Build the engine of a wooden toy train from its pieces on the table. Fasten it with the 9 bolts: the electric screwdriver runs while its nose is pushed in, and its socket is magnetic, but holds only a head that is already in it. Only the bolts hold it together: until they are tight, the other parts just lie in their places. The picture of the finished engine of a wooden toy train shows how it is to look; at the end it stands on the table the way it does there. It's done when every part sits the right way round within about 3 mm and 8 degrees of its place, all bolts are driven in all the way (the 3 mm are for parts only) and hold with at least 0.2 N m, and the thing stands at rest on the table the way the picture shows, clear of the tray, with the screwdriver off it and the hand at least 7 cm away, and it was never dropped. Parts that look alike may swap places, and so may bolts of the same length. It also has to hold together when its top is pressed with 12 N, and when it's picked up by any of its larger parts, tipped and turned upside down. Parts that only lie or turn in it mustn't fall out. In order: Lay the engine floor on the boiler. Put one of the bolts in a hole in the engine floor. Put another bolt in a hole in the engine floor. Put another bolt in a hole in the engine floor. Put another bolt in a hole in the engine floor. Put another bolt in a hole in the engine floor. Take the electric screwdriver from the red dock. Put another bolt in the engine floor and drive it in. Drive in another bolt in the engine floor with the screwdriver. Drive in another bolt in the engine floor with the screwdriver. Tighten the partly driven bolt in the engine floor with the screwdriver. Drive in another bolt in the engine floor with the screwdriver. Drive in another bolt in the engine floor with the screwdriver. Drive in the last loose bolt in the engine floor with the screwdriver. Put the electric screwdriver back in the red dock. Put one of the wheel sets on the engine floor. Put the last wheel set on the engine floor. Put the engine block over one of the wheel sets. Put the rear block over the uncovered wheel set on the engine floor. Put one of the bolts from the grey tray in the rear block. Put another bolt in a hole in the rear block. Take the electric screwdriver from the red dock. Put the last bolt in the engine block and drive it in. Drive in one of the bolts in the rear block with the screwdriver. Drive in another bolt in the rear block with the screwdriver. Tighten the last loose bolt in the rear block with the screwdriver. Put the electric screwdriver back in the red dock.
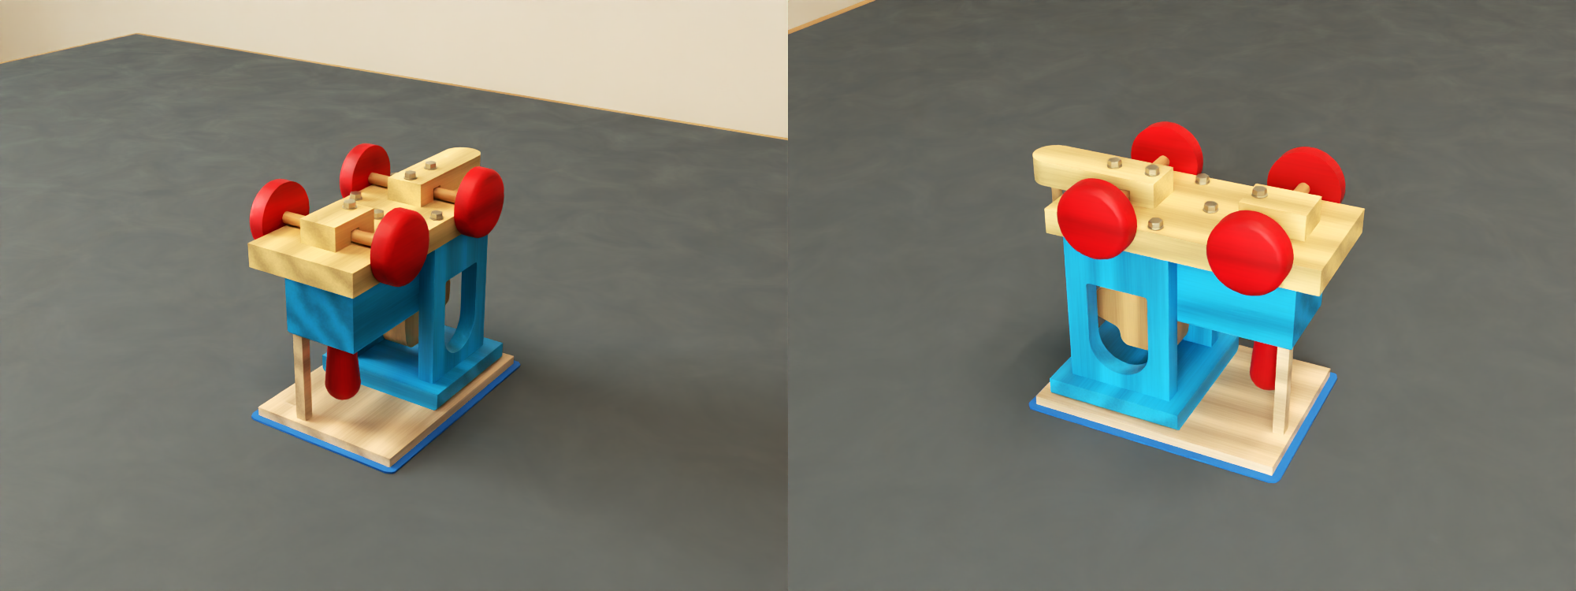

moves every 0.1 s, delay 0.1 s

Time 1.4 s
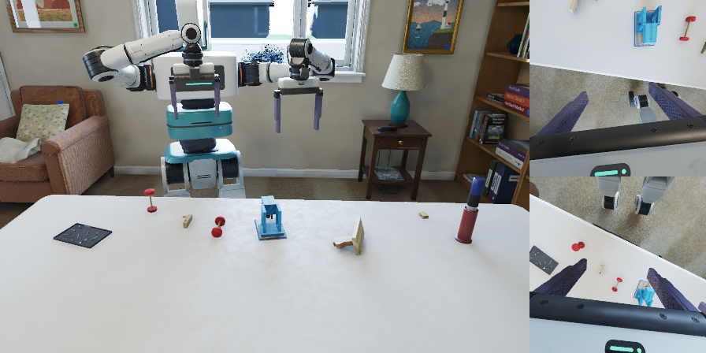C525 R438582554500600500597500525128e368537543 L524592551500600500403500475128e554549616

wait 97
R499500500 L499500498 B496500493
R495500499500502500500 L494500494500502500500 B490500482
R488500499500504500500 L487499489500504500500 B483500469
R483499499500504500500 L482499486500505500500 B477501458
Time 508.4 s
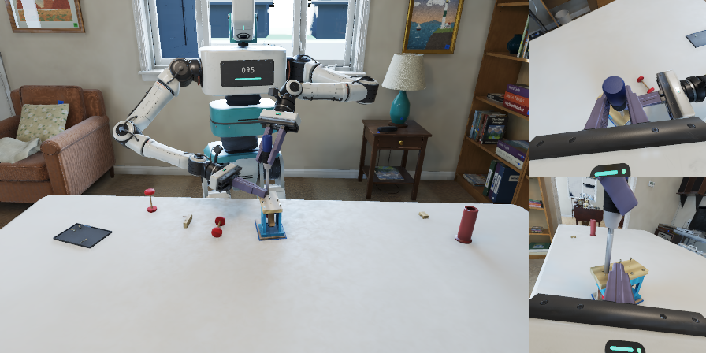C525 R497634512588520457456499410000e371602568 L496607512467571438412501548030e588564582

hold
hold
hold
hold
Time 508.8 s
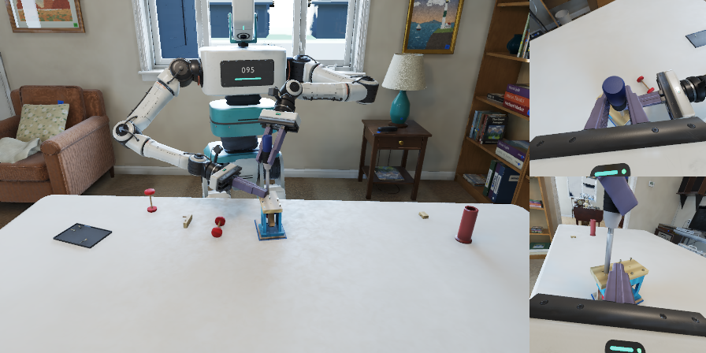C525 R497634512588520457456499410000e371602568 L496607512467571438412501548030e588564582

hold
hold
hold
hold
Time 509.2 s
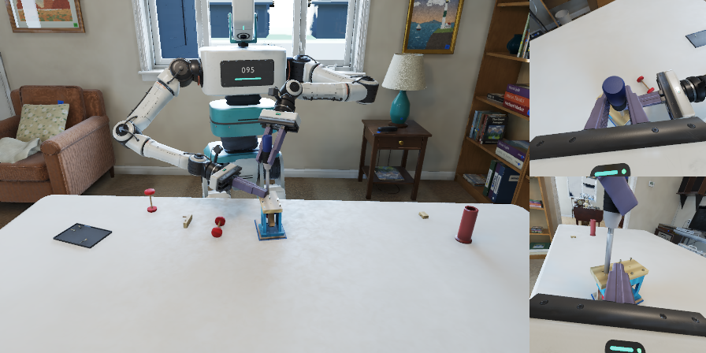C525 R497634512588520457456499410000e371602568 L496607512467571438412501548030e588564582

hold
hold
hold
hold
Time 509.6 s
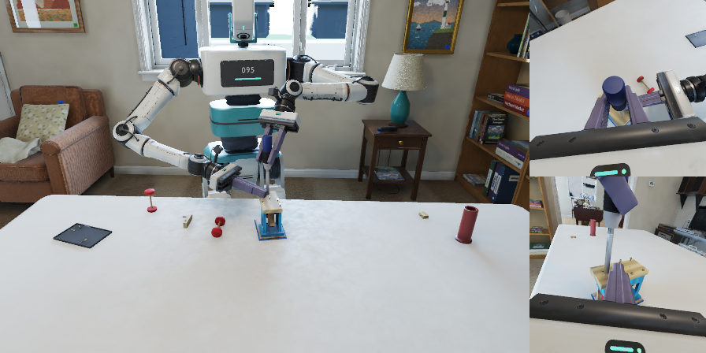C525 R497634512588520457456499410000e371602568 L496607512467571438412501548030e588564582

hold
hold
hold
hold
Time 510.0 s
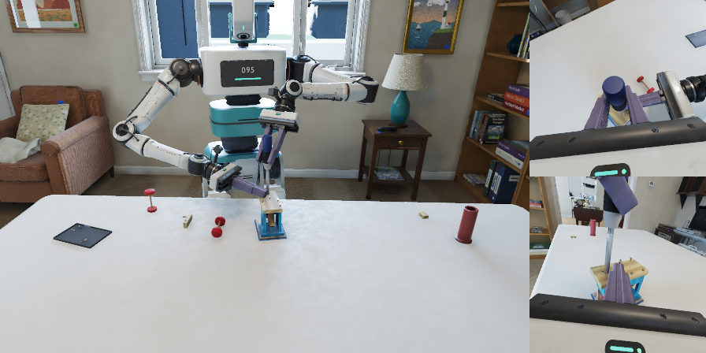C525 R497634512588520457456499410000e371602568 L496607512467571438412501548030e588564582

hold
hold
hold
hold
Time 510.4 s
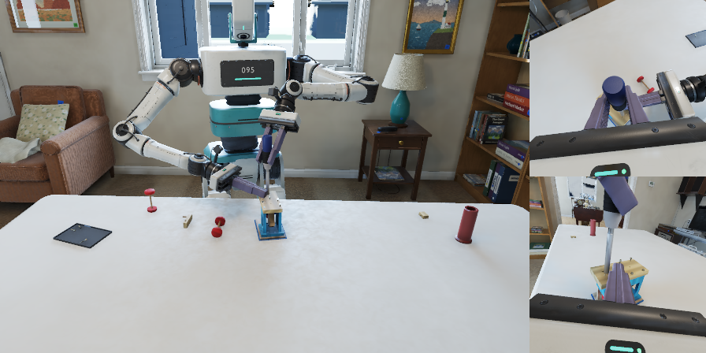C525 R497634512588520457456499410000e371602568 L496607512467571438412501548030e588564582

hold
hold
hold
hold
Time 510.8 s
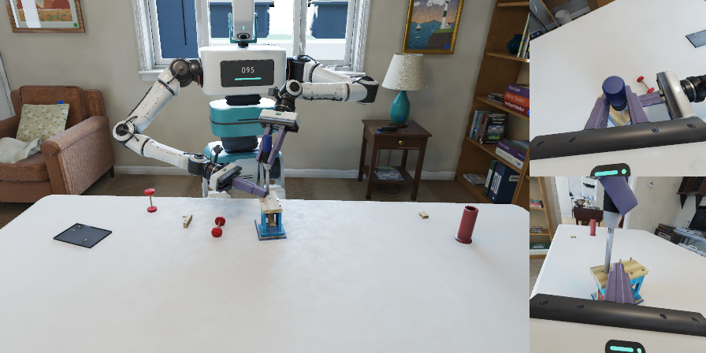C525 R497634512588520457456499410000e371602568 L496607512467571438412501548030e588564582

hold
hold
L501505500
L501502500
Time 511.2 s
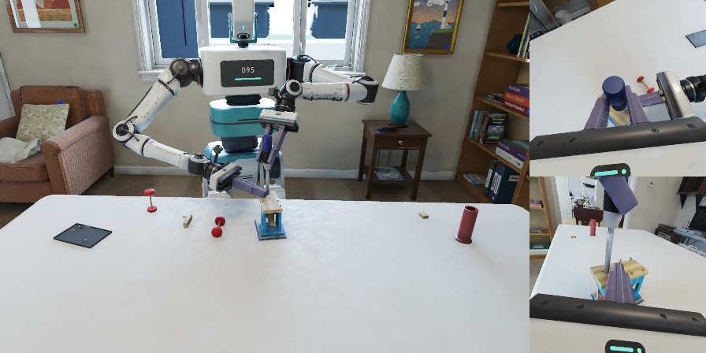C525 R497634512588520457456499410000e371602568 L496607512467571438412501548030e588564582

L501499500
L500497500
L500492501
L500483501
